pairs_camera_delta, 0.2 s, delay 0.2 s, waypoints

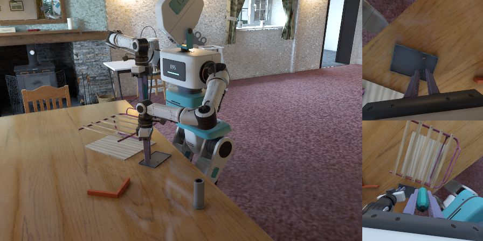R -186 -115 1587, 2 94 35, 39 -33 86, 28. L -160 181 1520, 2 94 35, -6 35 -93, 20. Base. Camera 1477, -2 -94 -35

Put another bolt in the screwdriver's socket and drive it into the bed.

R: position x=+0 y=+0 z=-1 rotation rx=-0.1 ry=+0.0 rz=+0.0 grip=-28 | L: position x=+0 y=-13 z=+0 rotation rx=-0.6 ry=-20.5 rz=-7.7 grip=-4 | base forward=+0 left=+0 turn_left=+0.0
